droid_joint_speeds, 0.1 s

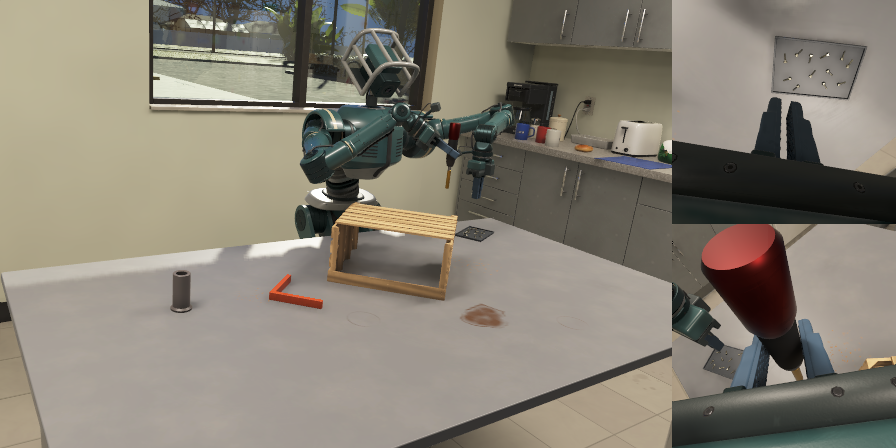R joints 76 34 -51 119 -114 69 28, 476 1 316, 54 68 -49, 78 -62 0, 29. L joints 119 49 -114 115 -73 81 -101, 406 202 155, 0 0 -100, -30 95 0, 8. Torso joints 289. Base. Camera 1801 -1319 589, -79 54 -28, 54 84 8

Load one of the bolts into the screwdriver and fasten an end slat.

[-0.11, 0.07, -0.02, 0.05, -0.05, -0.08, -0.03, 1.00, 0.00, 0.00, 0.00, 0.00, 0.00, 0.00, 0.00, 0.92, 0.000, 0.000, 0.000, 0.00]
